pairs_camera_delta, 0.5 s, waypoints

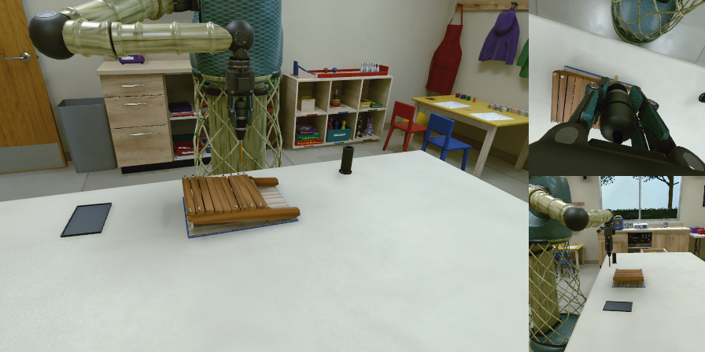R -74 -179 990, -2 89 45, 96 -11 26, 35. Base. Camera 517, 2 -89 -45

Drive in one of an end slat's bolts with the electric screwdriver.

position x=+4 y=+5 z=-19 grip=-10 | base forward=+0 left=+0 turn_left=+0.0
